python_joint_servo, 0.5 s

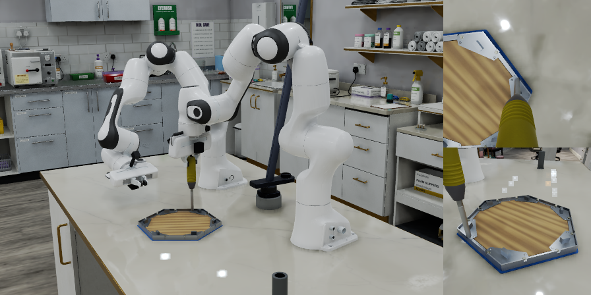R joints -57 37 47 141 49 60 26, 434 -233 100, -20 94 -26, 98 21 0, 9. L joints -16 8 77 138 -13 38 5, 295 -77 202, 2 -3 -100, -91 -41 -1, 34. Camera 1062 1658 707, -45 -86 -23, -89 46 -2
right.servo_j([-0.991, 0.637, 0.816, 2.468, 0.856, 1.050, 0.452])
right.gripper.move(0.009)
left.servo_j([-0.283, 0.140, 1.352, 2.415, -0.220, 0.671, 0.088])
left.gripper.move(0.034)

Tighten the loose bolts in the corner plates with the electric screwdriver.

right.gripper.move(0.010)
left.servo_j([-0.269, 0.149, 1.338, 2.415, -0.233, 0.669, 0.098])
left.gripper.move(0.027)
